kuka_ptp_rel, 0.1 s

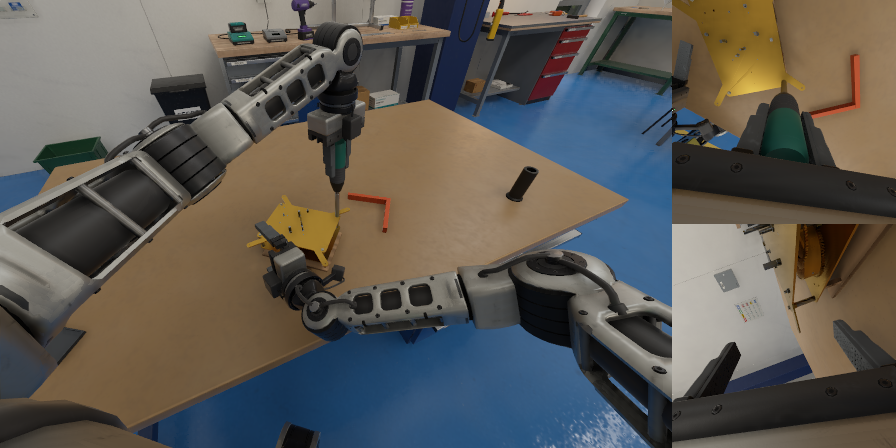R joints 65 -3 -115 87 -32 -48 -154, 408 236 99, 60 78 -18, -17 -9 -98, 107. L joints 78 13 -54 58 61 -110 99, 570 126 217, 0 0 -100, 89 -46 0, 34. Torso joints 392. Base. Head 14 45. Camera 118 19 508, 69 17 -71, 24 -97 0

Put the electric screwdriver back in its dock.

L: GRIP(0.0)
